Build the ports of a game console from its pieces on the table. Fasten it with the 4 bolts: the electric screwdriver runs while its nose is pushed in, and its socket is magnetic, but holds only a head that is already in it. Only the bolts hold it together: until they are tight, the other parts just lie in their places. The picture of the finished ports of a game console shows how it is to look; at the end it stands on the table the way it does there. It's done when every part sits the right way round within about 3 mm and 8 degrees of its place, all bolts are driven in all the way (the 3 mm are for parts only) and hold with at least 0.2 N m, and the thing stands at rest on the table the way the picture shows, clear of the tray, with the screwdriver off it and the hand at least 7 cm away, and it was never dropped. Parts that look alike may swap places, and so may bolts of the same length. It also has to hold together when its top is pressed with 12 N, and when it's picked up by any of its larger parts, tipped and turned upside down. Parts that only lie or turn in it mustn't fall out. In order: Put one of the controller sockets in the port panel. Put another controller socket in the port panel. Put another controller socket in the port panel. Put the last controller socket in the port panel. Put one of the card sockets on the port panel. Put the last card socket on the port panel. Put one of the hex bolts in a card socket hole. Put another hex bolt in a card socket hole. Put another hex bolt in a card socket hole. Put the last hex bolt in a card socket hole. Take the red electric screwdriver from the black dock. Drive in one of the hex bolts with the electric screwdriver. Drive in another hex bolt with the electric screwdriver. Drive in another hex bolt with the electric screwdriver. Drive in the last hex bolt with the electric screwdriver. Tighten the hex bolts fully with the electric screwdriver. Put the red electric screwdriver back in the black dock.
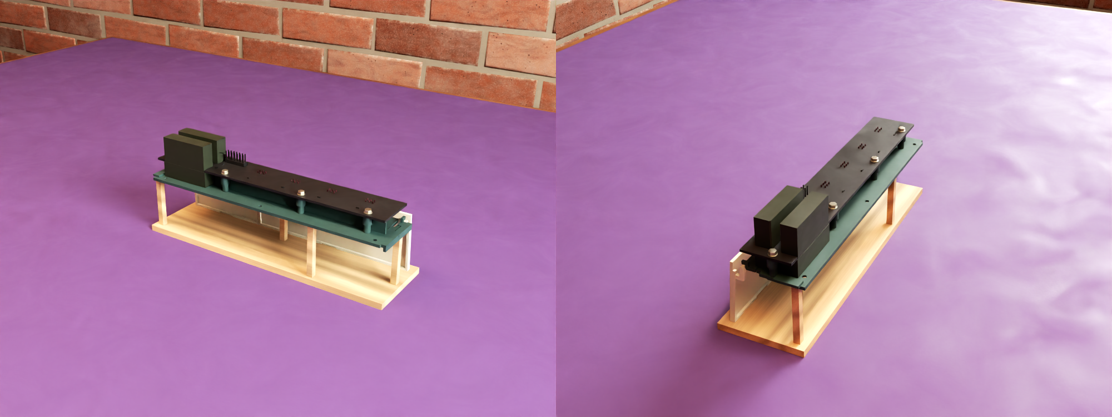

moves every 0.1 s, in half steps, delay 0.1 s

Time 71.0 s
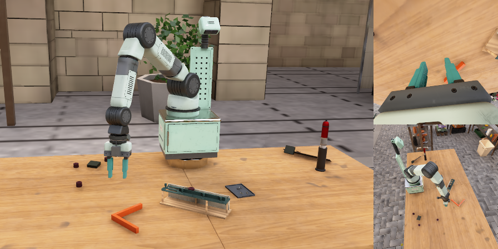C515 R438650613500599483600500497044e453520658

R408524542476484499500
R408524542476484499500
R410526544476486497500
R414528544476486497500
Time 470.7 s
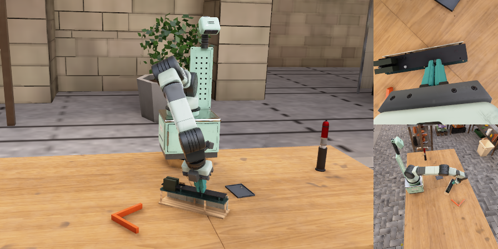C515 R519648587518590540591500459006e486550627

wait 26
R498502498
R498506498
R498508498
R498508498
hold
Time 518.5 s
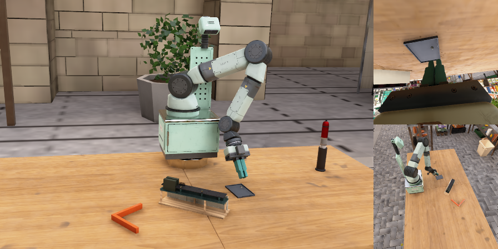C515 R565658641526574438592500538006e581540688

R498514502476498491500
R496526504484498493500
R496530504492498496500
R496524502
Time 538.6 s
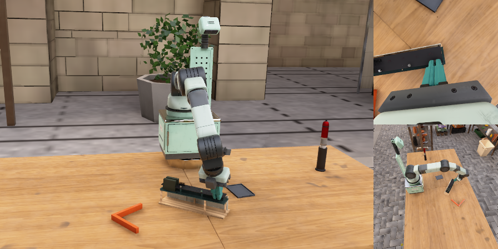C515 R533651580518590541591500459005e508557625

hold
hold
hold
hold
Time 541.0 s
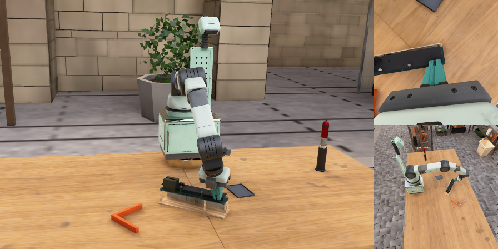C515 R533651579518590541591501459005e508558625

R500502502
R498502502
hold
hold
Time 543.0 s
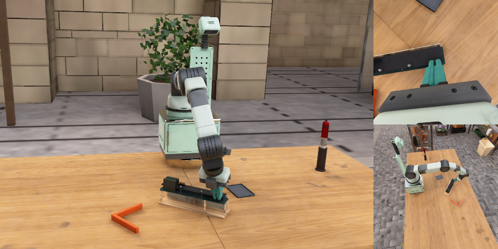C515 R533651579518590540591500459005e508558625

hold
hold
hold
hold
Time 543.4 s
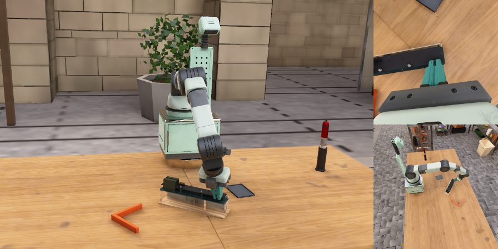C515 R533651579518590540591500459005e508558625

hold
hold
hold
hold
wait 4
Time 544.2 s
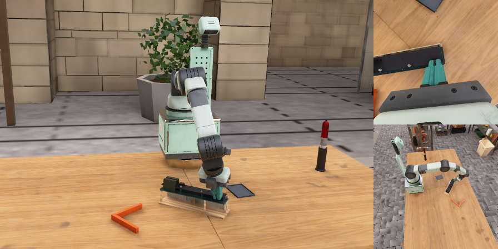C515 R533651579518590540591500459005e508558625

hold
hold
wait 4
R502500498
hold
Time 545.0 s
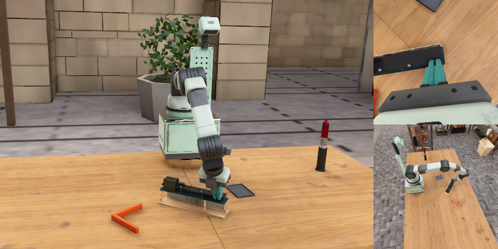C515 R533651579518590540591500459005e508558625

R502500500
R500500502
R498500502
hold
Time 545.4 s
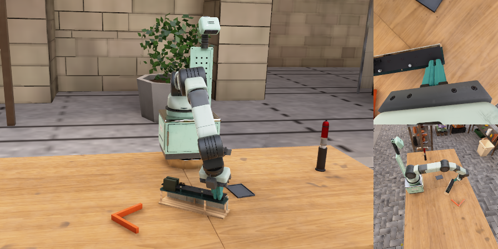C515 R533651580518590540591500459005e508557625

R498500500
R498502498
hold
R502502496
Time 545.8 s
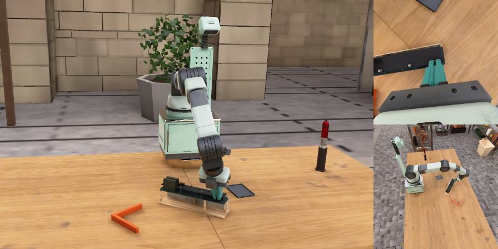C515 R533651579518590540591500459005e508557625

R504502498
hold
R502502500
R500500502
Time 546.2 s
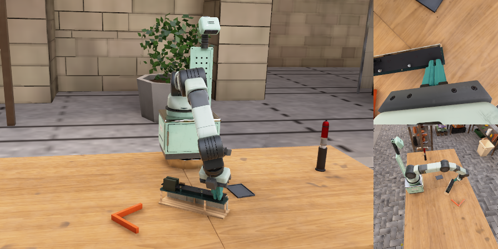C515 R534651579518590541591501459005e509558625

R498500502
R496500502
hold
R496502500500500500500
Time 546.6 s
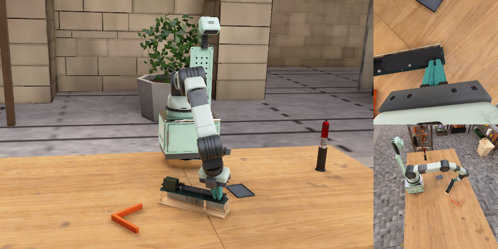C515 R533651580518590540591500458005e508557625

R500502500
R502502500
hold
R502502500
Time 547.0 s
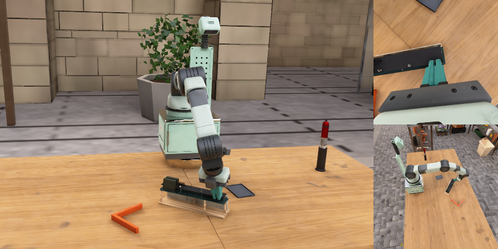C515 R533651580518590540591500458005e508557625

hold
hold
hold
hold
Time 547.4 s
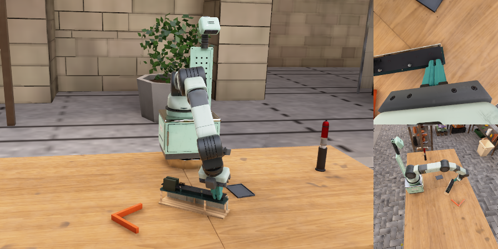C515 R533651580518590540591500458005e508557625

hold
hold
hold
hold
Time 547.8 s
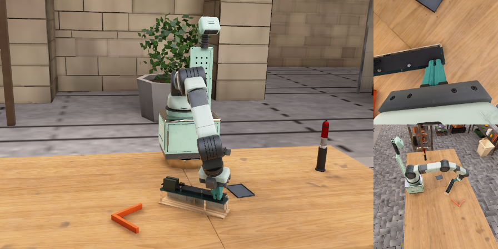C515 R533651580518590540591500458005e508557625

hold
hold
hold
hold
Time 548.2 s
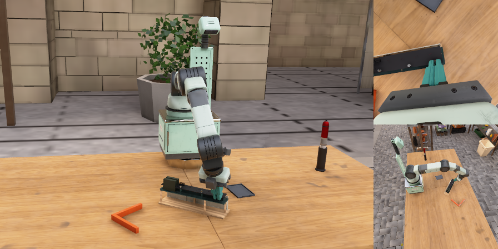C515 R533651580518590540591500458005e508557625

hold
hold
hold
hold
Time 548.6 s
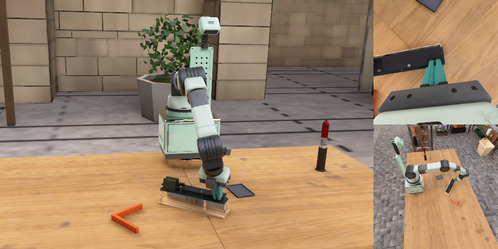C515 R533651580518590540591500458005e508557625

hold
hold
hold
hold
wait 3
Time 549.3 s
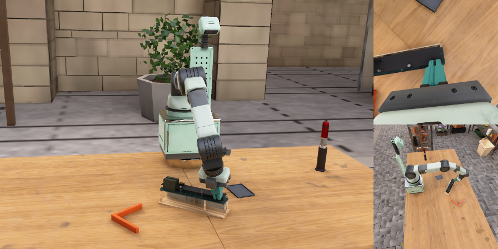C515 R533651580518590540591500458005e508557625

hold
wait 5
R502500498
R504498498
R504498500
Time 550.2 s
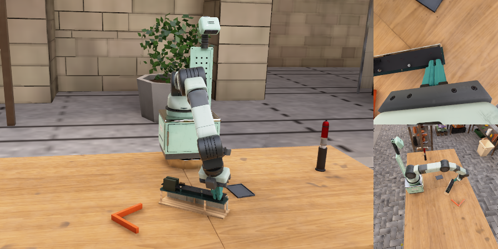C515 R534651579518590540591500459005e508557625

R502500502
R498500504
R496500502
R494502500
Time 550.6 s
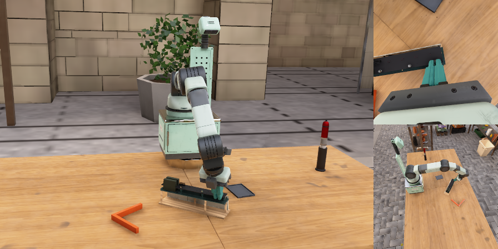C515 R534651580518590540591500458005e508557625

R494502496
R498500496
R502500496
R504500498
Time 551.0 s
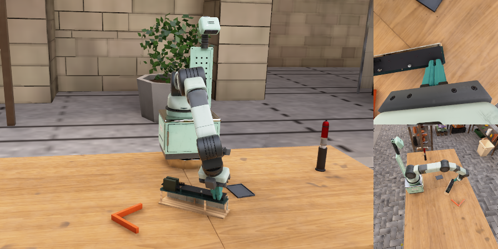C515 R533651579518590540591500458005e508557625

R506500498
R506500500
R504500502
R498500504
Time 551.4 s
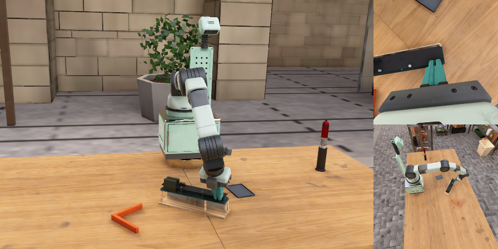C515 R534651579518590540591500459005e509558625

R494502504
R494502502
R494502500
R498502498
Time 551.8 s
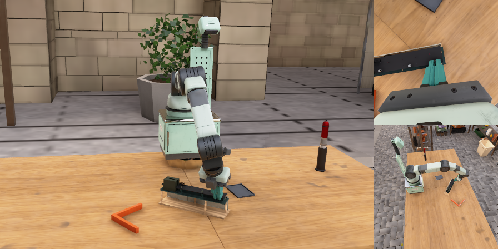C515 R533651580519590540591500458005e508557625

hold
R502502500
hold
hold
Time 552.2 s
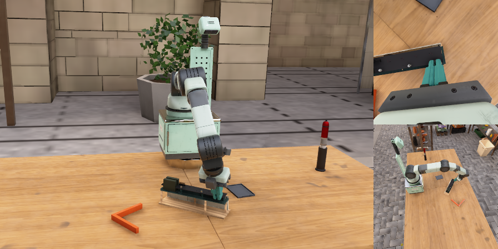C515 R533651579518590540591500458005e508558625

hold
hold
hold
hold
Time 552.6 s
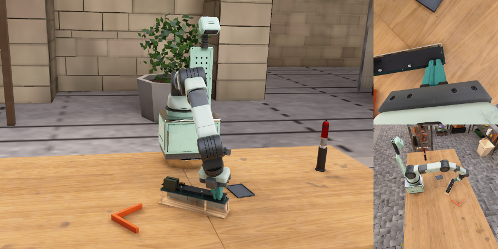C515 R534651579518590540591500458005e508558625

hold
hold
hold
hold
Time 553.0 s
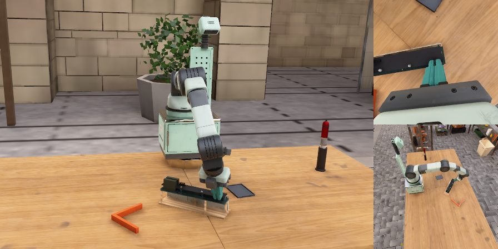C515 R534651579518590540591500458005e508558625

hold
hold
hold
hold
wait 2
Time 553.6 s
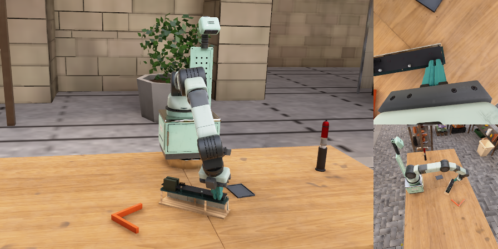C515 R534651579518590540591500458005e508558625

hold
hold
hold
hold
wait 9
